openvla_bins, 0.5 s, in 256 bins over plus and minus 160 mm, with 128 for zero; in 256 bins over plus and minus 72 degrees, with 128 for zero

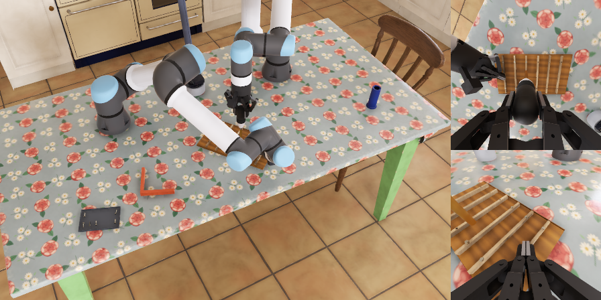R 162 -7 1843, -16 -11 98, 97 -18 14, 0. L 61 -152 1730, 2 69 73, -89 -31 32, 36. Camera 2151, -1 -68 -73

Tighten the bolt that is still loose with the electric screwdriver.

128 128 128 128 128 128 0 119 150 126 128 128 128 79
